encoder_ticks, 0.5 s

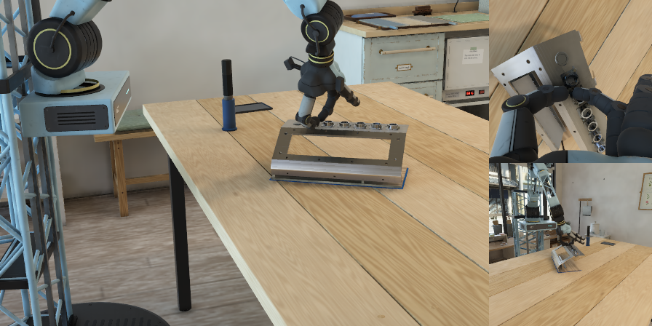R joints 14 33 13 115 26 36 -70, 656 65 120, 2 37 -93, 70 66 28, 6, tips 0 -15 157, 30 121 161, 0 14 160, -30 120 161. Torso joints 465. Camera 408 -1680 579, 3 95 -31, 100 -4 -3
2210,2428,2196,3352,2343,2452,1247,6,0,-15,157,30,121,161,0,14,160,-30,120,161,465

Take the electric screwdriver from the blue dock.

2209,2416,2195,3350,2340,2465,1254,9,0,-17,158,30,125,157,0,15,160,-30,125,157,465
